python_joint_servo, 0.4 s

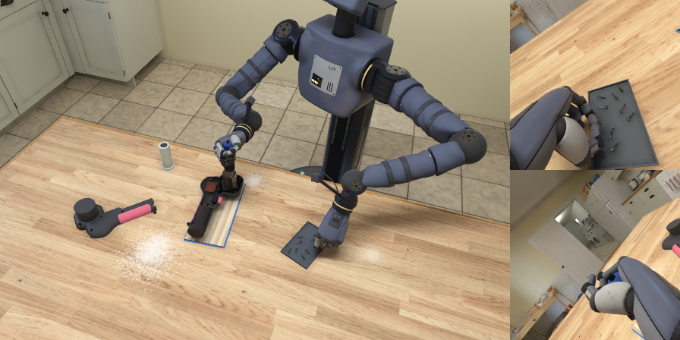R joints 51 17 -60 102 -17 -48 148, 632 87 237, 49 87 -4, 87 -48 8, 0, tips 37 64 102, 20 38 69, 5 37 69, -9 33 68, -22 31 67. L joints 95 73 -114 112 52 -51 82, 528 352 23, 1 -20 -98, -92 -38 6, 0, tips 18 -39 106, 19 -51 108, 7 -45 63, -10 -43 56, -22 -42 51. Torso joints 577. Base. Camera 1151 725 1016, -49 -52 -70, -73 69 0
right.servo_j([0.891, 0.290, -1.052, 1.783, -0.304, -0.839, 2.585])
right.gripper.move(0.000)
right.move_thumb(0.037, 0.064, 0.102)
right.move_index(0.020, 0.038, 0.069)
right.move_middle(0.005, 0.037, 0.069)
right.move_ring(-0.009, 0.033, 0.068)
right.move_little(-0.022, 0.031, 0.067)
left.servo_j([1.651, 1.276, -1.986, 1.952, 0.904, -0.886, 1.428])
left.gripper.move(0.000)
left.move_thumb(0.018, -0.039, 0.106)
left.move_index(0.019, -0.051, 0.108)
left.move_middle(0.007, -0.045, 0.063)
left.move_ring(-0.010, -0.043, 0.056)
left.move_little(-0.022, -0.042, 0.051)
torso.move(0.577)
base.move(0.000, 0.000, 0.000)

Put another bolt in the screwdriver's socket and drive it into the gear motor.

right.servo_j([0.880, 0.284, -1.052, 1.768, -0.321, -0.832, 2.594])
right.move_thumb(0.035, 0.074, 0.097)
right.move_index(0.020, 0.045, 0.053)
right.move_middle(0.005, 0.044, 0.052)
right.move_ring(-0.010, 0.040, 0.047)
right.move_little(-0.022, 0.039, 0.045)
left.servo_j([1.650, 1.273, -1.986, 1.948, 0.906, -0.885, 1.426])
left.move_thumb(0.019, -0.052, 0.099)
left.move_index(0.022, -0.038, 0.098)
left.move_middle(0.007, -0.045, 0.064)
left.move_ring(-0.011, -0.043, 0.056)
